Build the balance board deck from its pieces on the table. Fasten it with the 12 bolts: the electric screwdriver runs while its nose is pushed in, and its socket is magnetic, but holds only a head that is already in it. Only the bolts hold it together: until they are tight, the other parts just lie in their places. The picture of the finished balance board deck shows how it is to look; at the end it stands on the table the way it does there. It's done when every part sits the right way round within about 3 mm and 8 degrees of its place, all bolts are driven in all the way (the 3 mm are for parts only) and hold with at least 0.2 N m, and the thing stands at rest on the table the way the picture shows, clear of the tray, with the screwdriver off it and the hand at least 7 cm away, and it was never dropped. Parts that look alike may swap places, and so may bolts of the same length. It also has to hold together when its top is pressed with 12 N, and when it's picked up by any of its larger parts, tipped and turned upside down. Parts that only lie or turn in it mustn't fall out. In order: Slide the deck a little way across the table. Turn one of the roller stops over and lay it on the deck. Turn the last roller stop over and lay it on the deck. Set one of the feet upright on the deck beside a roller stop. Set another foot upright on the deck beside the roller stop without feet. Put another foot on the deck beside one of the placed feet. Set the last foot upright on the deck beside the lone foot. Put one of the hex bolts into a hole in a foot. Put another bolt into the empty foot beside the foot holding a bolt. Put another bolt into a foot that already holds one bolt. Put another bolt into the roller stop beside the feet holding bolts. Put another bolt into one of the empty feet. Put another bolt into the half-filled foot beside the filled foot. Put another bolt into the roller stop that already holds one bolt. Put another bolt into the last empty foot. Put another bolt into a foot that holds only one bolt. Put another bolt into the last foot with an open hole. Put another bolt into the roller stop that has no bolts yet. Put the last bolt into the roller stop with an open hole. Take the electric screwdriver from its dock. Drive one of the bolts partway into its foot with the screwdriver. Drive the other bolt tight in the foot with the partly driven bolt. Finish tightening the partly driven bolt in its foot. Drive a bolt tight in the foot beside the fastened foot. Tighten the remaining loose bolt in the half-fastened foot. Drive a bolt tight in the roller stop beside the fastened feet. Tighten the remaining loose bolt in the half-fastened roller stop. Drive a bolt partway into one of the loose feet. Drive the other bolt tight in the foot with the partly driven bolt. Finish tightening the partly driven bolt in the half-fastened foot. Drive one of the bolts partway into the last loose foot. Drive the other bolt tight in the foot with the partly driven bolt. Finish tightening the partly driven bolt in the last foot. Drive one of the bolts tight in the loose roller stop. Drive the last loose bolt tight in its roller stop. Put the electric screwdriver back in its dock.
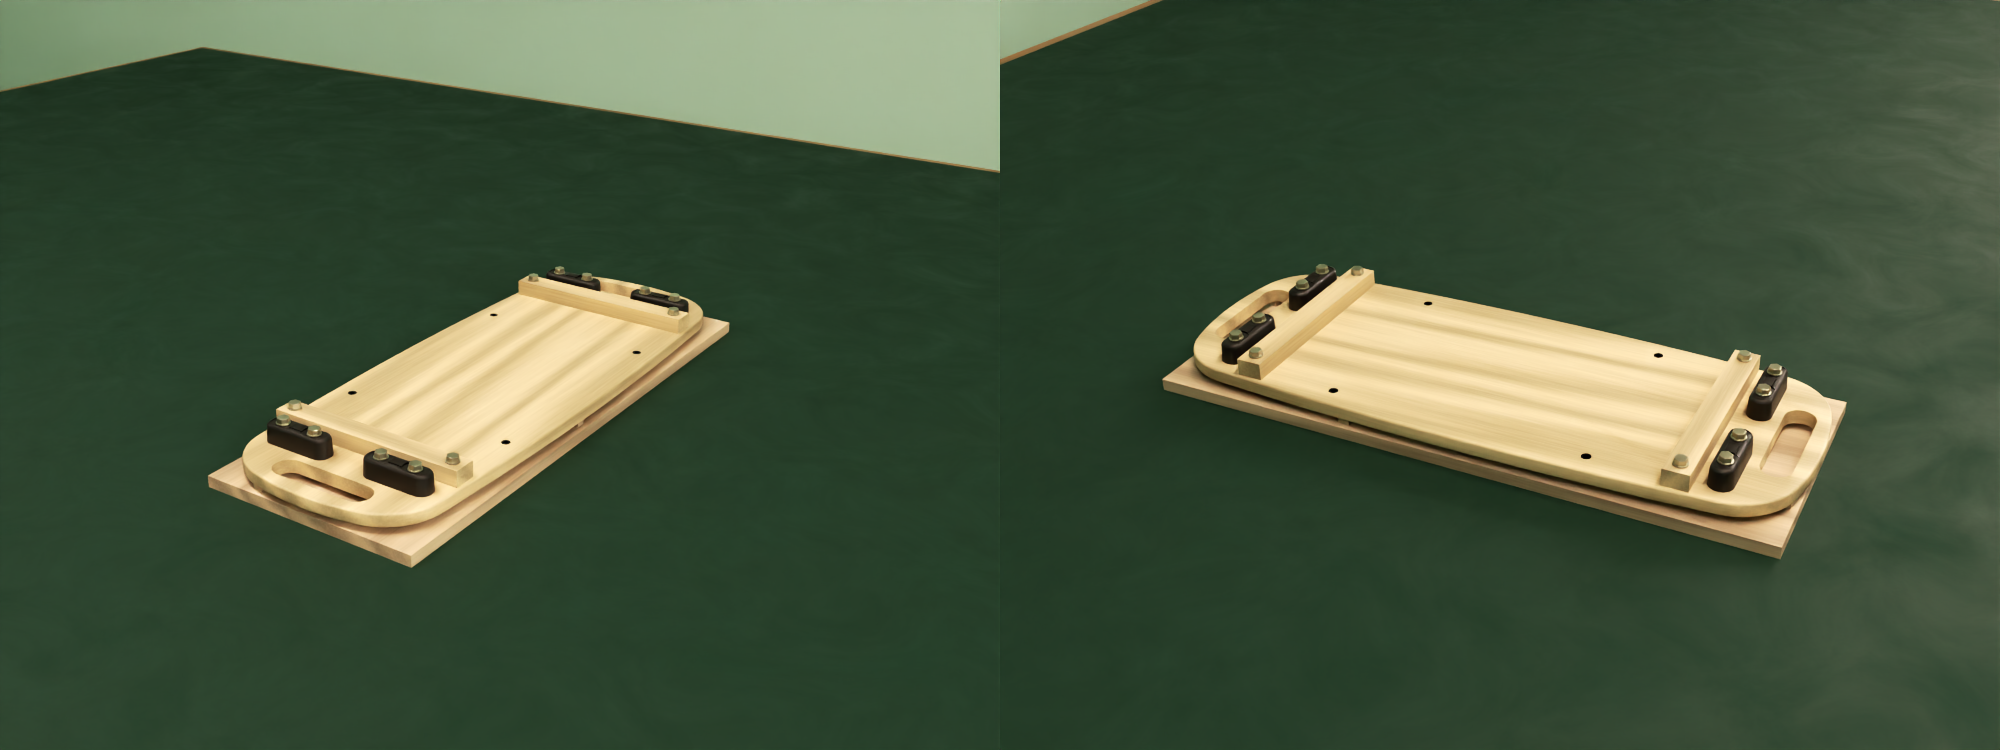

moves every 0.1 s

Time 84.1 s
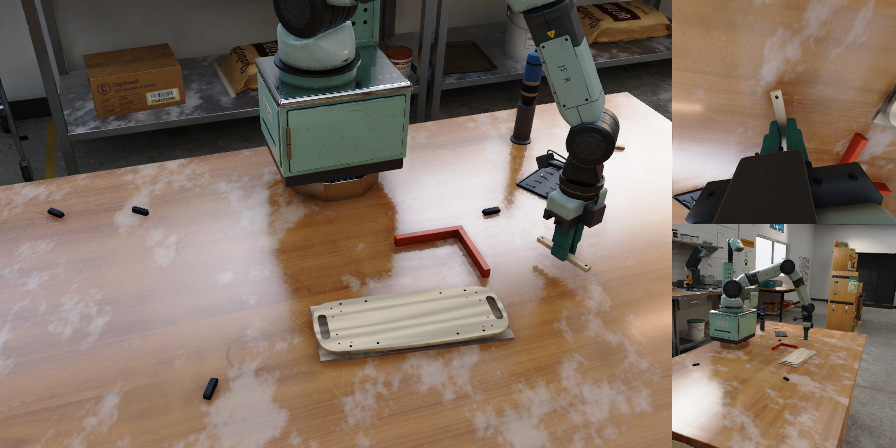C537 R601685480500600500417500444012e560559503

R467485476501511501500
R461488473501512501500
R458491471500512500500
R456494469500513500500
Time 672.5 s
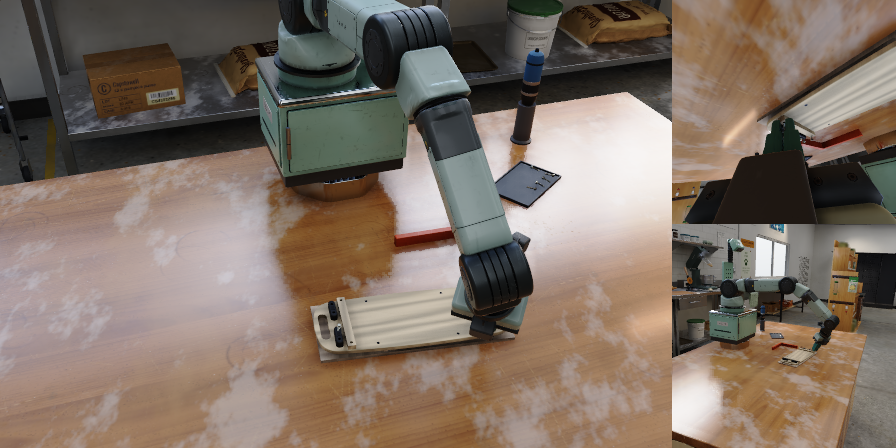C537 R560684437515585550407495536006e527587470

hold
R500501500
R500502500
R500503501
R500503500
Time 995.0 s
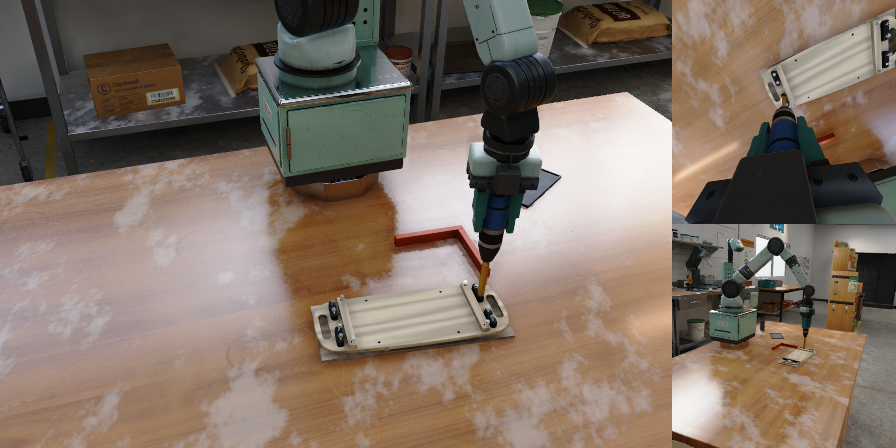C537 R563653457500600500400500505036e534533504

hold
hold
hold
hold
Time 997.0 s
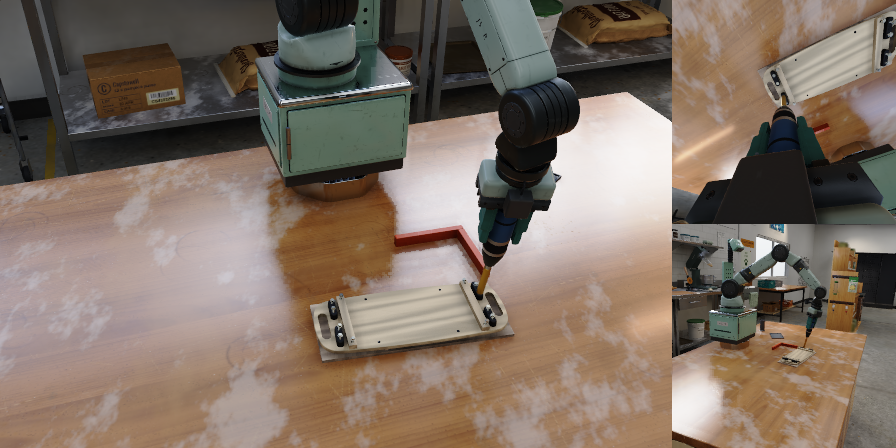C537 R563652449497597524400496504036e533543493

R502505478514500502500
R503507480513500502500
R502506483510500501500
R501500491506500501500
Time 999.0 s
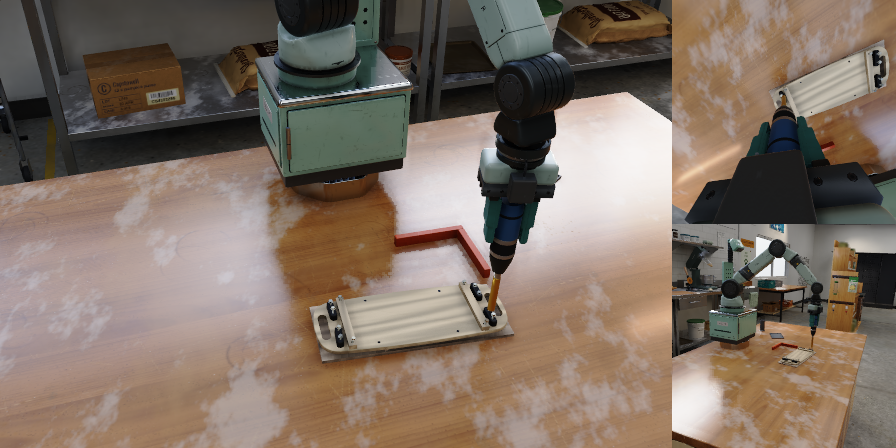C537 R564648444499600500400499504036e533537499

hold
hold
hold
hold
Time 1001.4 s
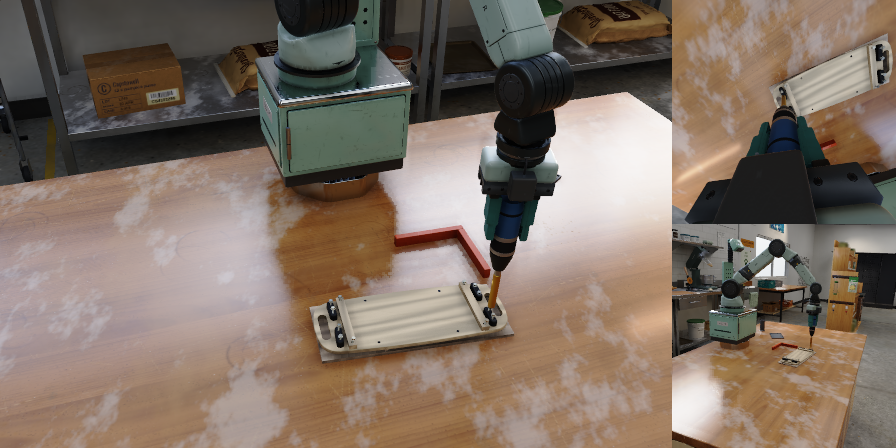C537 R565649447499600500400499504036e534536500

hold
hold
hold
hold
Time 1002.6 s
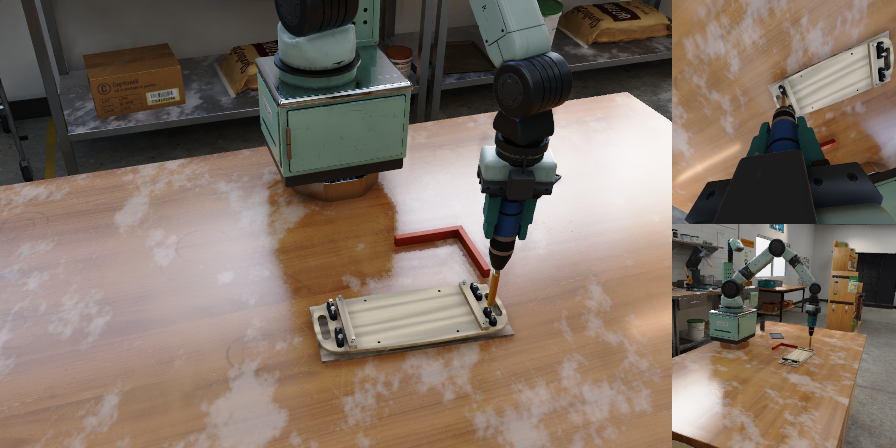C537 R565649448499600500400500504036e534536501

hold
hold
R500500500
hold
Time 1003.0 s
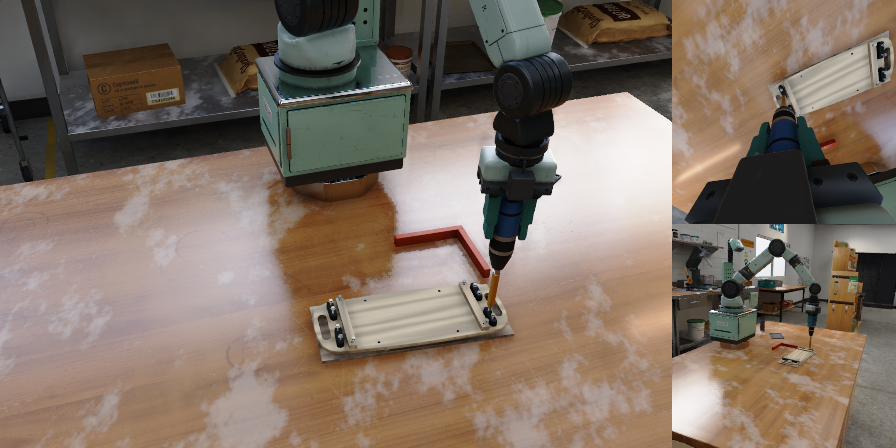C537 R565649448499600500400499504036e534536501

R500500500
R500500500
R500501500
hold
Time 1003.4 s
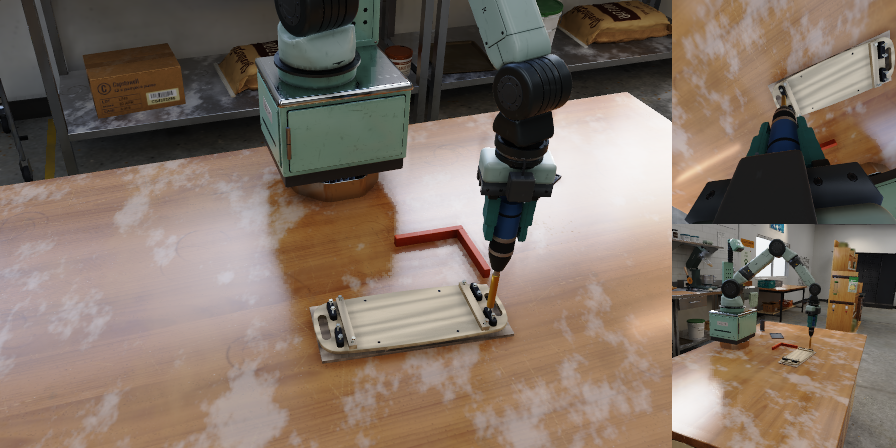C537 R565650448499600500400499504036e534536500

R500500500
R500500500
R500501500
hold
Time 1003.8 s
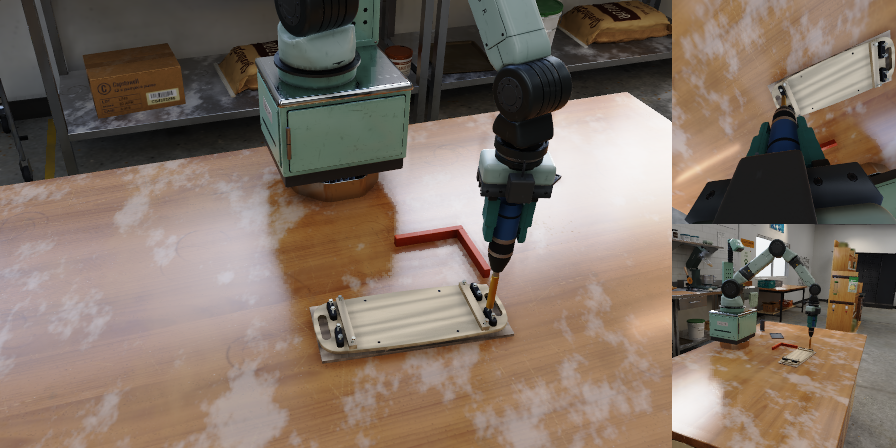C537 R565650448499600500400499504036e534536500

R500500500
R500501500
hold
hold
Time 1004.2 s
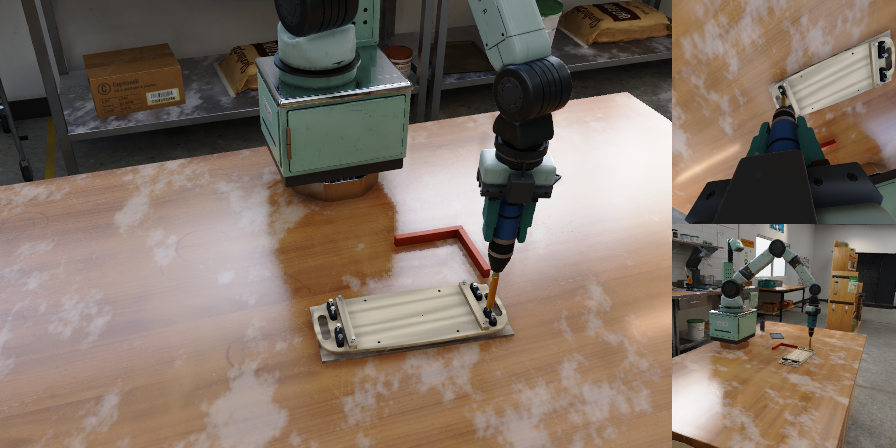C537 R565651448499600500400499504036e534537500

hold
hold
hold
hold
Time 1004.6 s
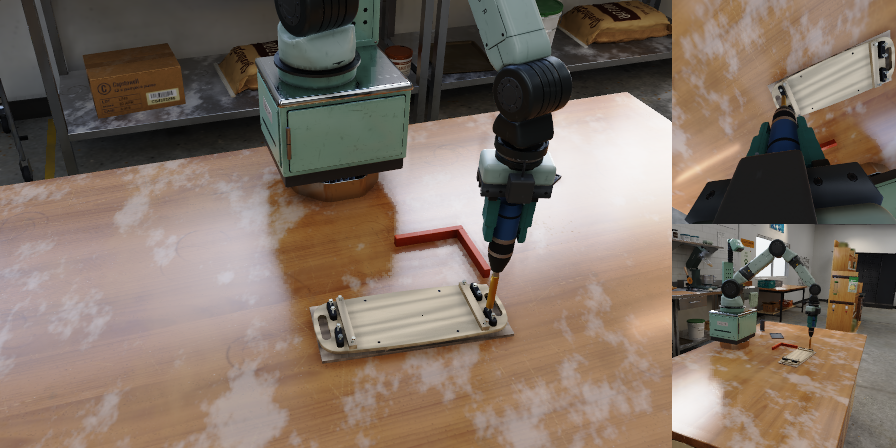C537 R565651448499600500400499504036e534537500

R500500500499495500500
R500500500499488500500
R499500500500482499500
R499500500500481499500
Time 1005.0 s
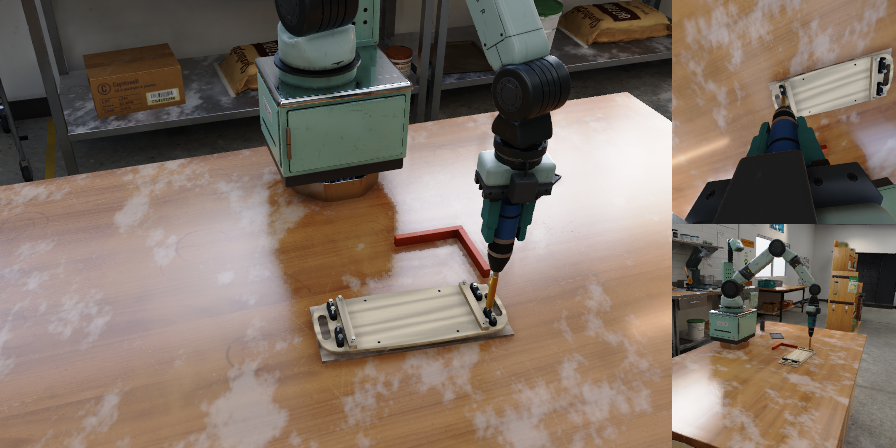C537 R564651448500600500401500486036e533536499

R500500500500480500500
R500499500499480500500
R500499500500480499500
R500500500500481499500
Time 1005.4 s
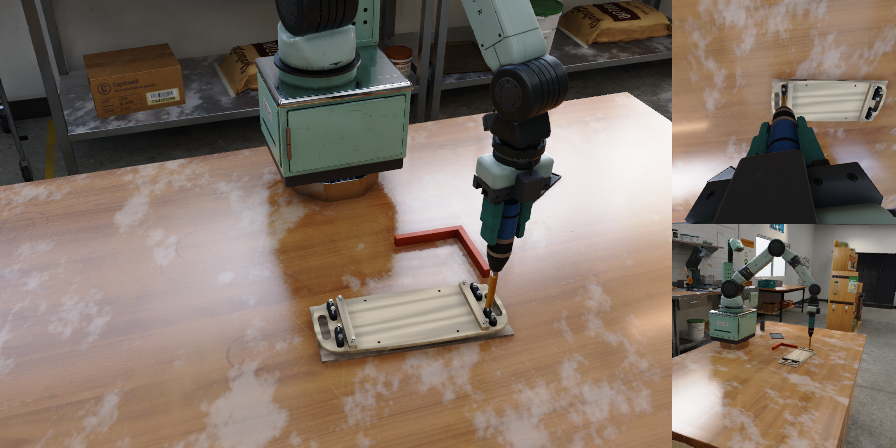C537 R564651448500600500407500462036e530536498

R500500499500481500500
R500500500500481500500
R500500499500480500500
R500500500500481500500
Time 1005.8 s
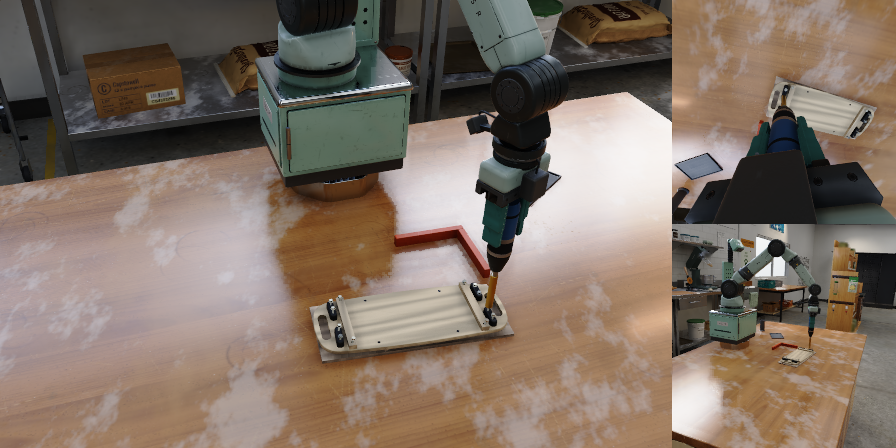C537 R564651448499600500424500435036e528536496

R500500500500481499500
R500500500500481499500
R501500500500481500500
R501500500500481500500
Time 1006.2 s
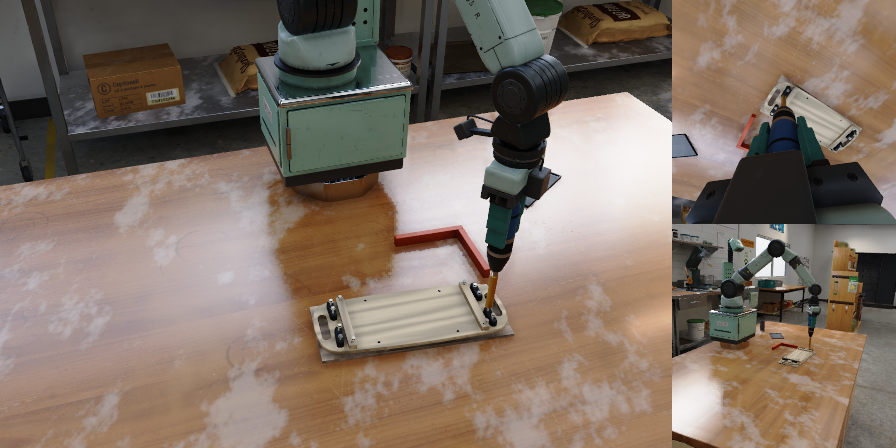C537 R564651448499600500444500417036e526537495

R500500500500481499500
R500500500500480499500
R500500500500486499500
R501500500500493499500
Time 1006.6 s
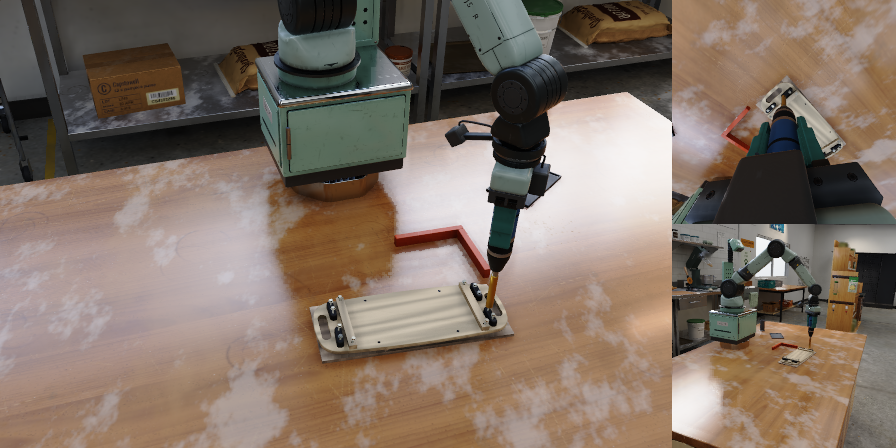C537 R564651448500600500465500406036e523537493

hold
hold
hold
hold
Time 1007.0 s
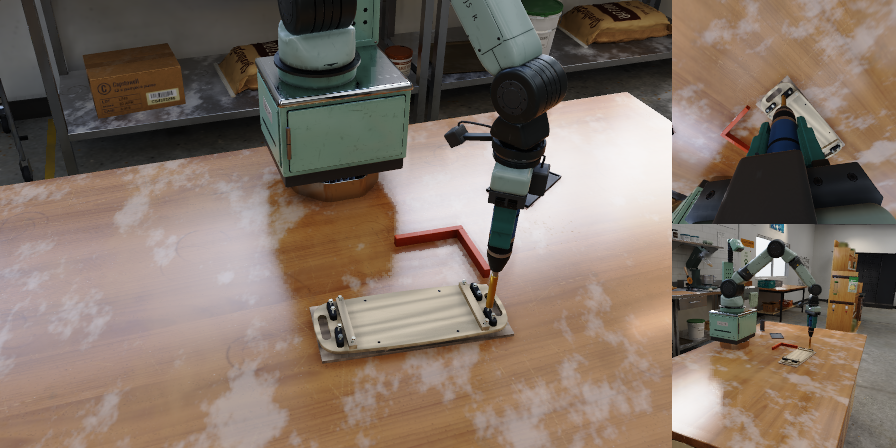C537 R564650448500600500465500406036e523537493

hold
hold
hold
hold
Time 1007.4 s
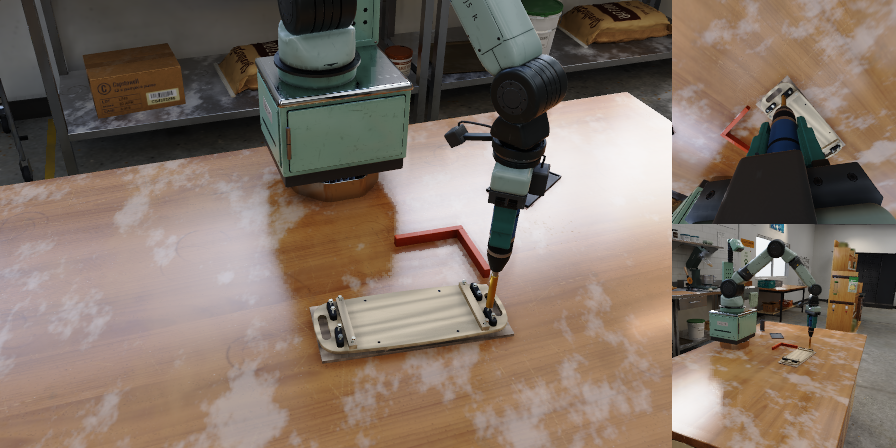C537 R564650448500600500465500406036e523537493

hold
hold
hold
hold
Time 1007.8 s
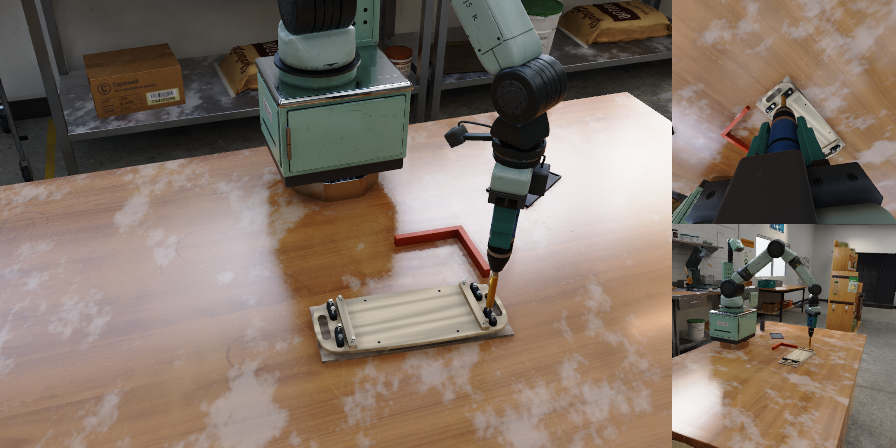C537 R564650448500600500465500406036e523537493

hold
hold
R500500500
hold
R499500500
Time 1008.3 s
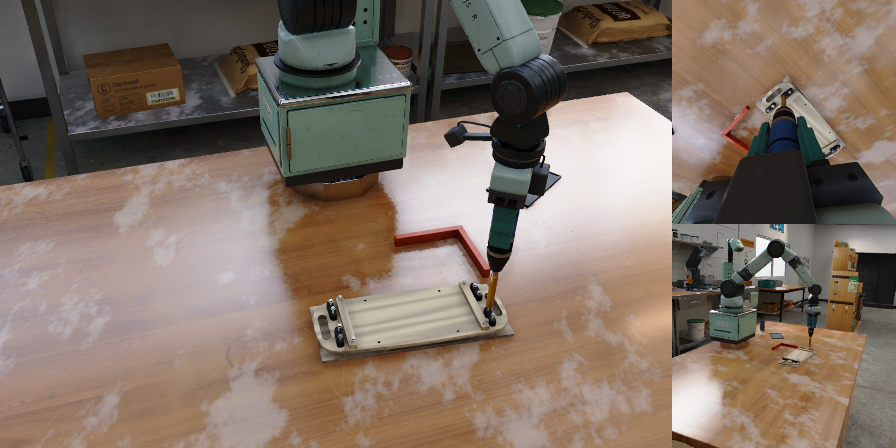C537 R564650448500600500465500406036e523537493

hold
R500499500
R501499500500500500500
hold
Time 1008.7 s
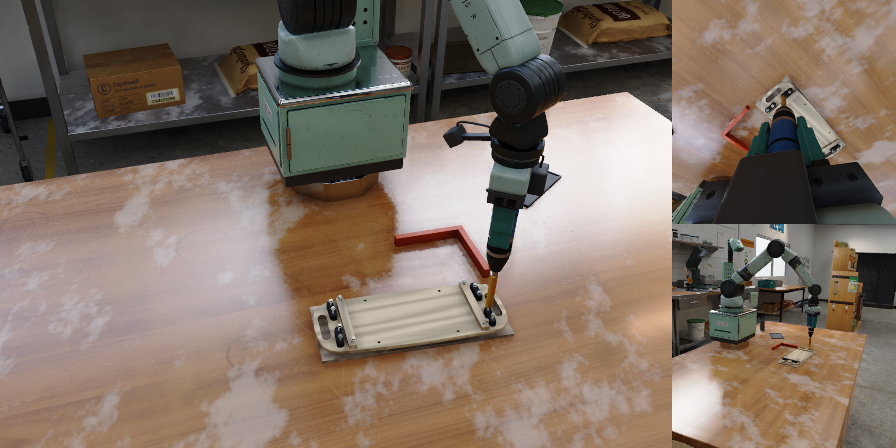C537 R564651448500600500465500406036e523537493

R500500500
hold
hold
hold
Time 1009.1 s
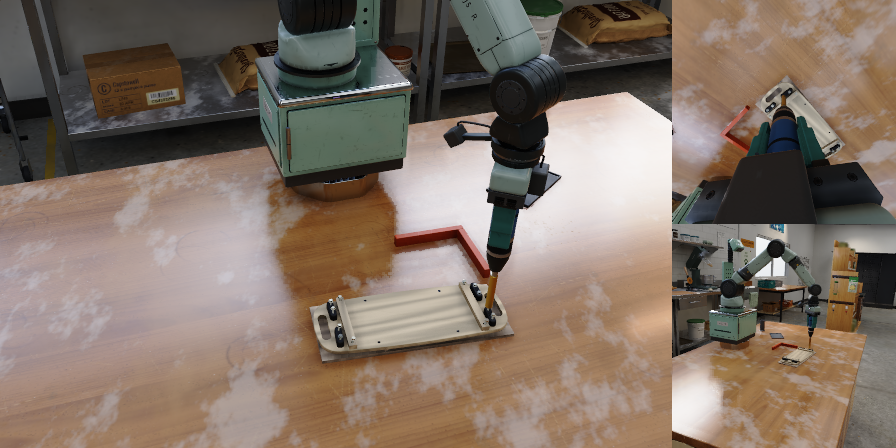C537 R564651448500600500465500406036e523537493

hold
hold
R500501500
R500502500
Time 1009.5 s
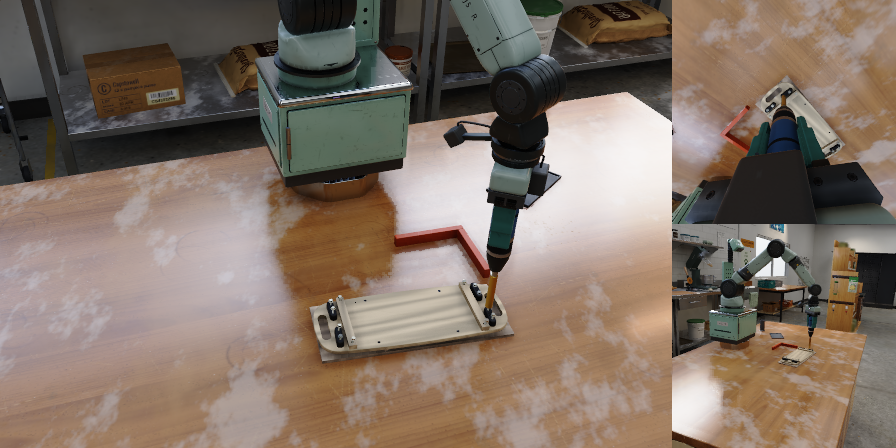C537 R564651448500600500465500406036e523537493

R500503500
hold
R500503500
hold
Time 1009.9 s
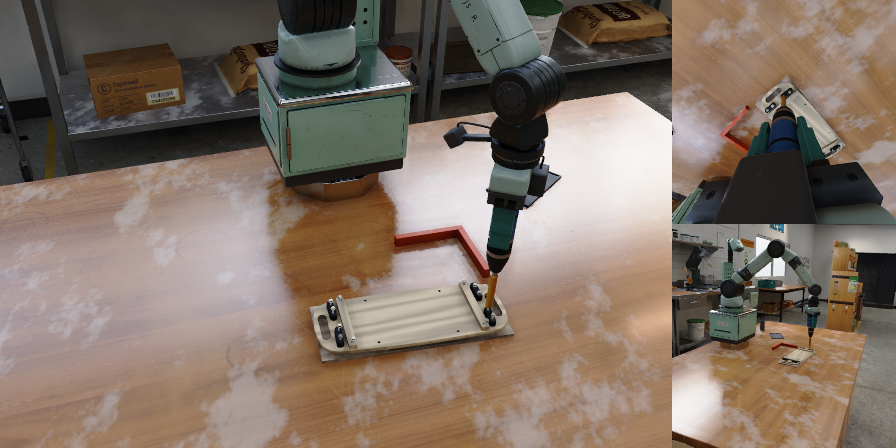C537 R564651448500600500465500406036e523537493

hold
hold
R500503500
hold
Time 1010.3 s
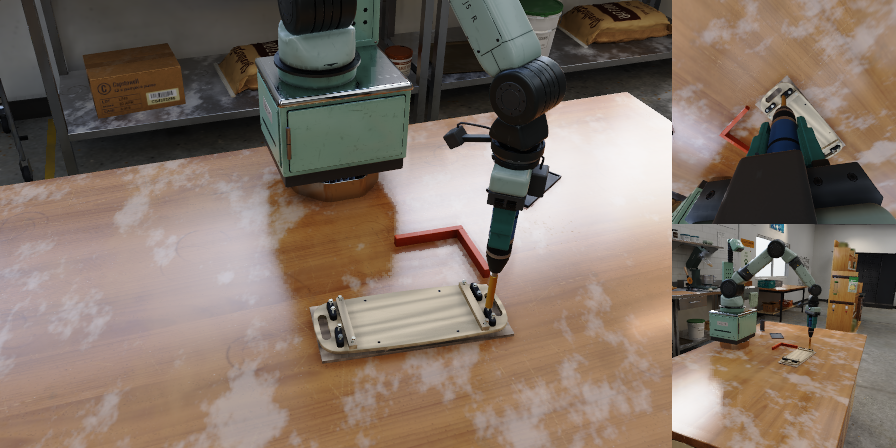C537 R564651448500600500465500406036e523537493

hold
R500503500
hold
hold
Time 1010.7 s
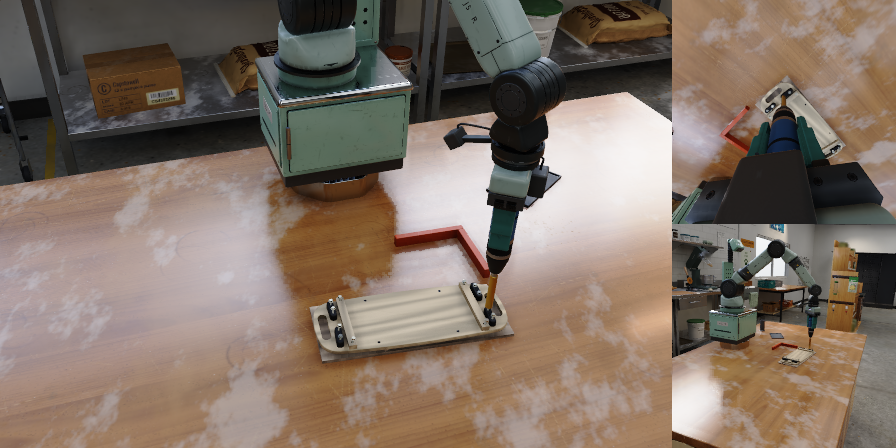C537 R564651448500600500465500406036e523537493

hold
R500503500
hold
hold
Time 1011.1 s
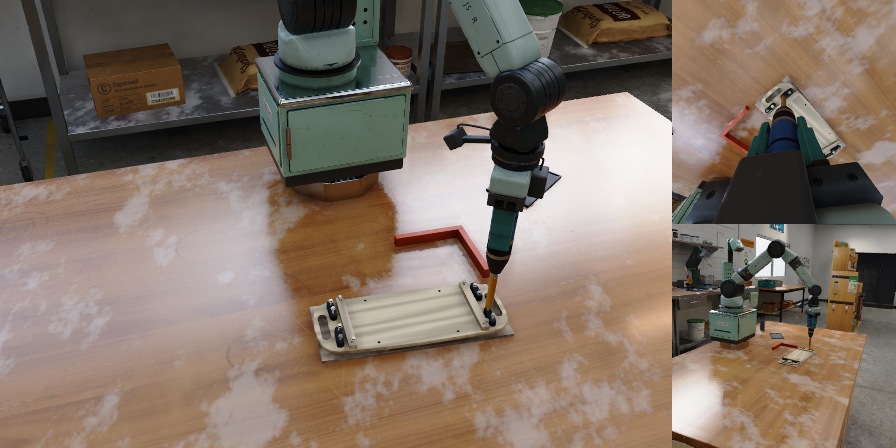C537 R564651448500600500465500406036e523537493

hold
hold
hold
hold
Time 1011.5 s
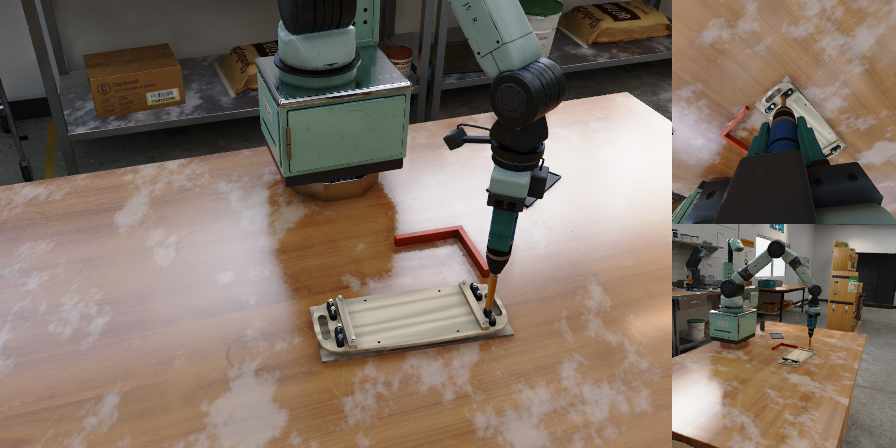C537 R564652448500600500465500406036e523538493

Re504500502
hold
hold
R500501500
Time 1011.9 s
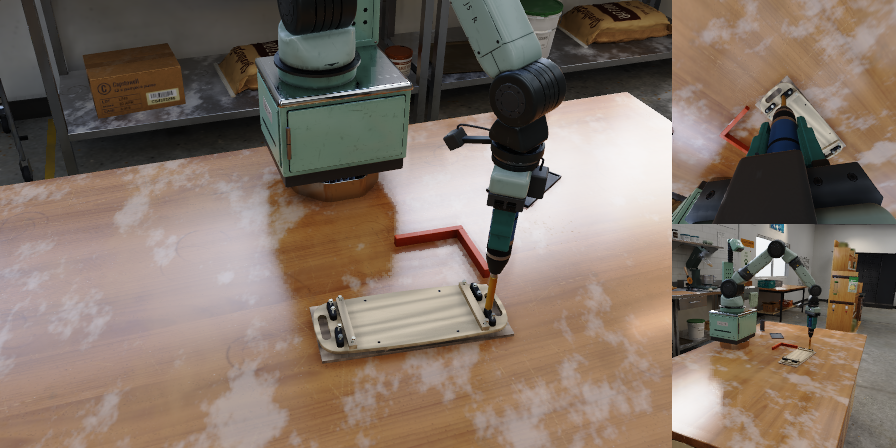C537 R564652448500600500465500406036e524537493

R503500499501500502500
R507499495503500506500
R512500492505500509500
R515501489507500512500
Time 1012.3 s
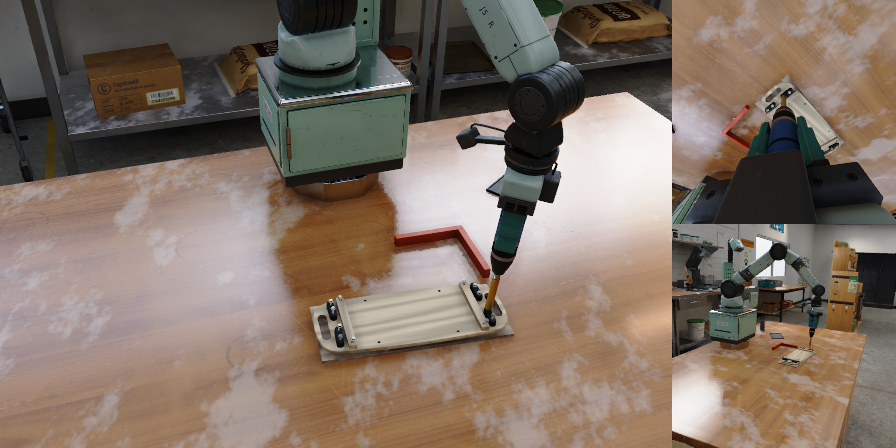C537 R567651447493600505465502406036e528542492

R517502489508500514500
R518502488508500514500
R517503489507500513500
R515504490507500513500
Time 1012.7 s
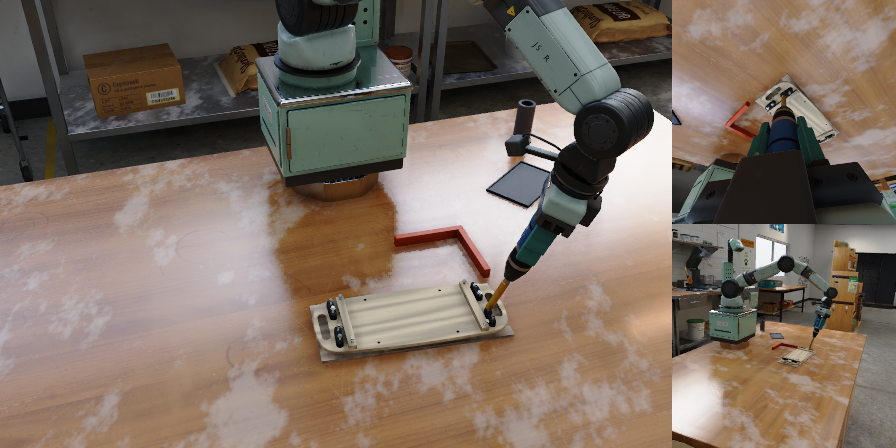C537 R574653442473595517464506407036e541559486

R512503494506500510500
R506499497504500506500
R501493499500500501500
R495488502497500495500
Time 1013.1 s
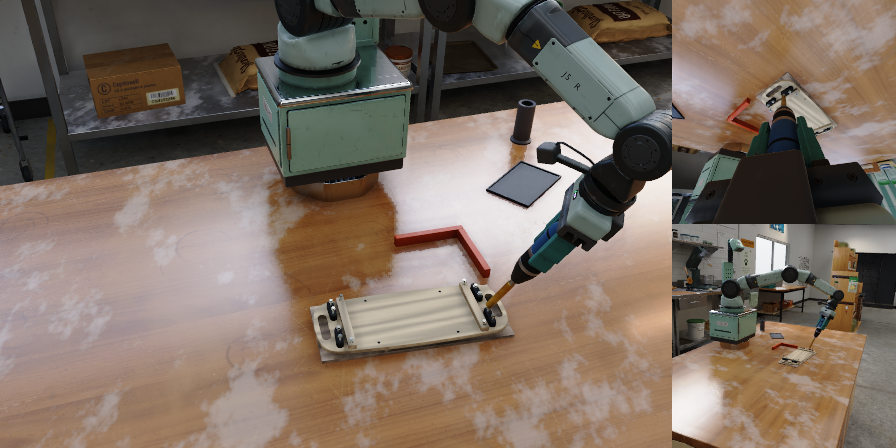C537 R577653440464591522463508407036e546570485

R493487503496500493500
R494491503497500494500
R495495501497500494500
R495496501495500492500
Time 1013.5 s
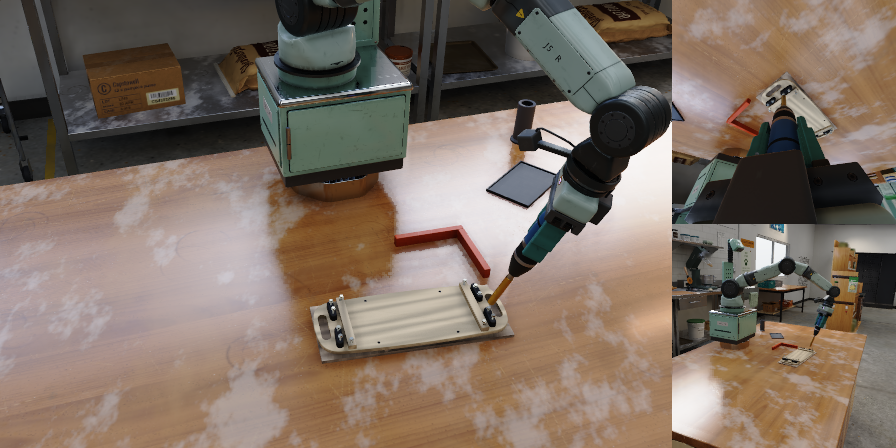C537 R574650441473595517464507407036e541558486

R493495501493500489500
R491495502492500487500
R490495502492500486500
R491496501493500488500
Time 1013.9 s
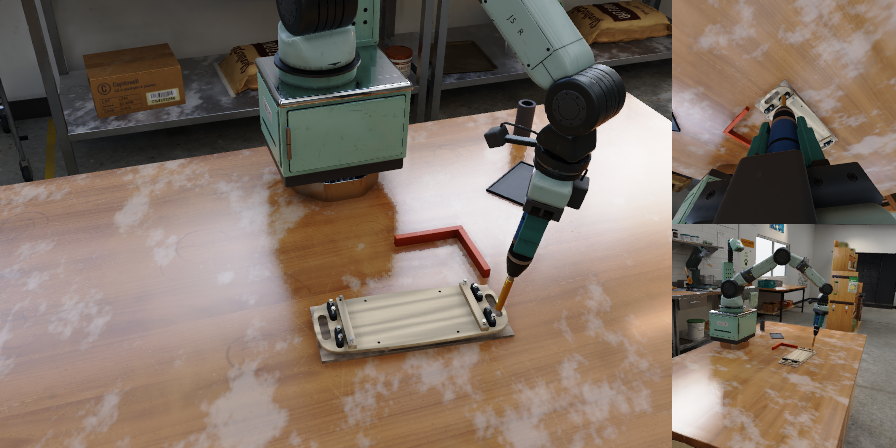C537 R571648442488599508465503406036e531545490

R492497500494500490500
R494499500496500494500
R496499500498500496500
hold
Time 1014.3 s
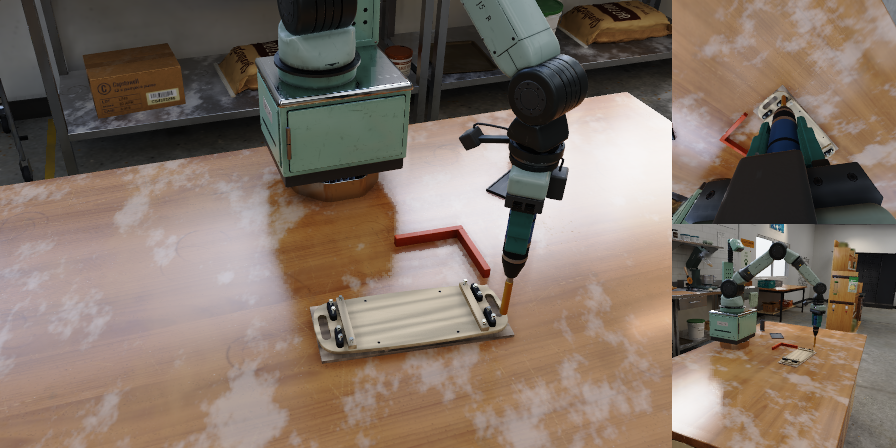C537 R568648442501600500465500406036e525540492

hold
hold
hold
hold
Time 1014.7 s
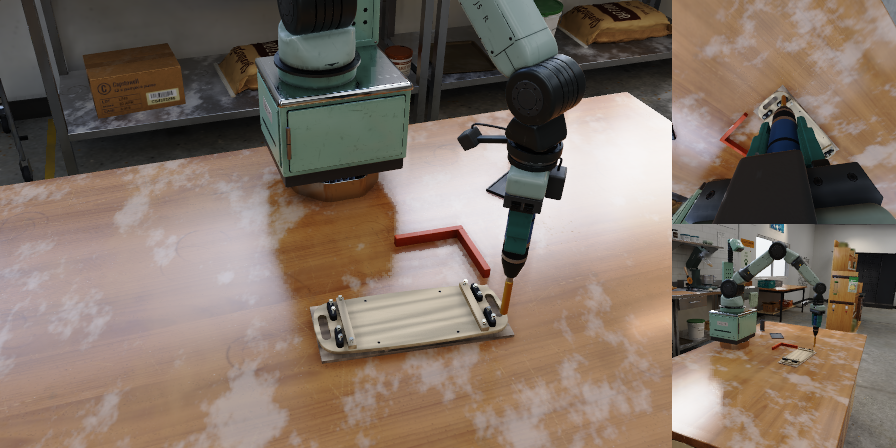C537 R568648442501600500465500406036e525539492

hold
hold
hold
hold
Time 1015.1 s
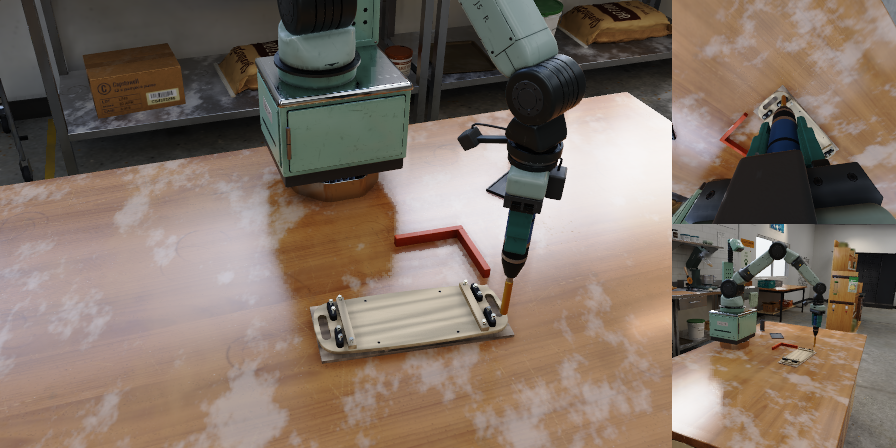C537 R568648442501600500465500406036e525540492

hold
hold
hold
hold
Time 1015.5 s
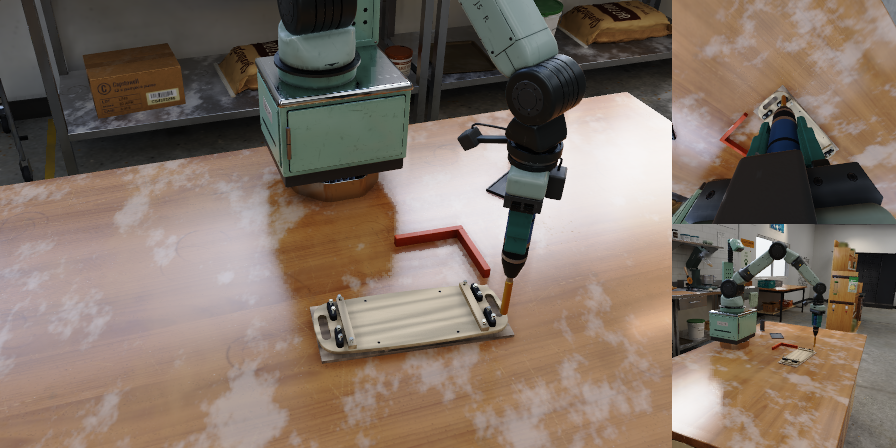C537 R568648442501600500465500406036e525540492

hold
hold
hold
hold
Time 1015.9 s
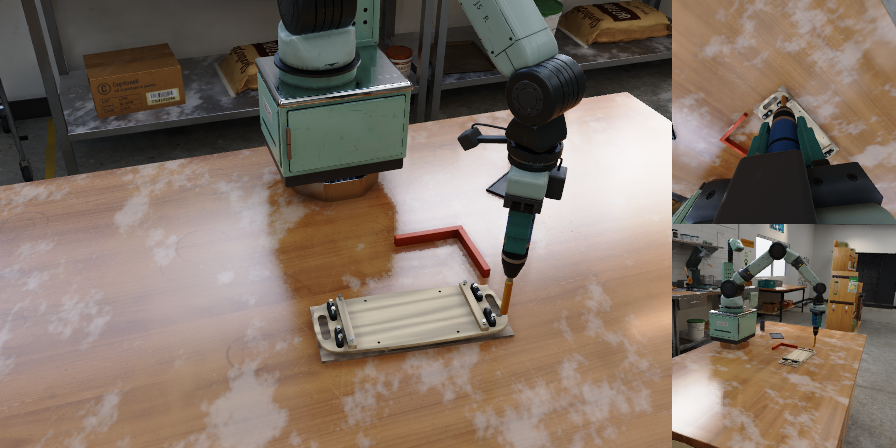C537 R568648442501600500465500406036e525540492

hold
hold
hold
hold
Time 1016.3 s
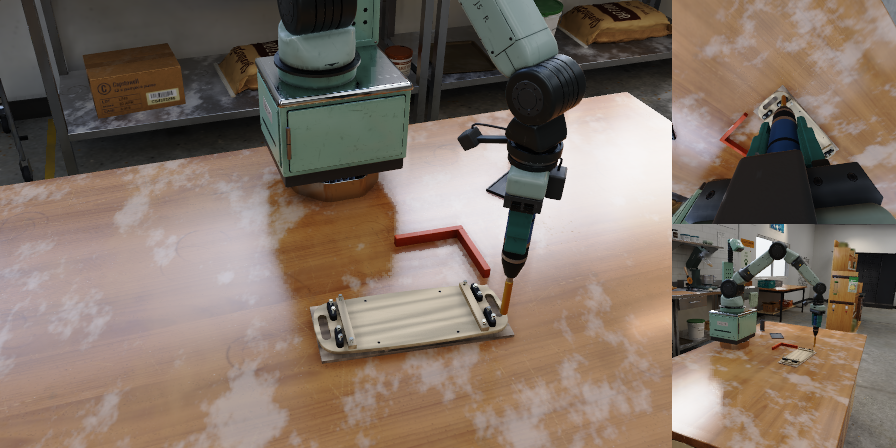C537 R568648442501600500465500406036e525540492

hold
hold
R497500501
R494501502
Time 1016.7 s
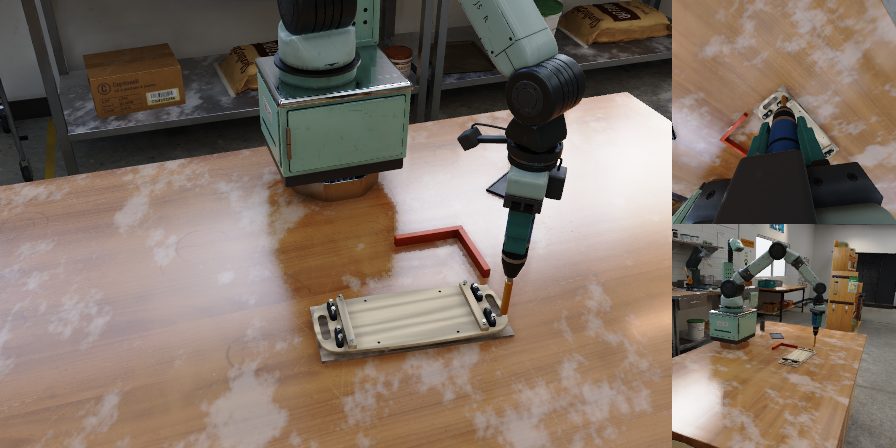C537 R568648442501600500465500406036e525539492

R491502502
R492502502
R494501501
hold
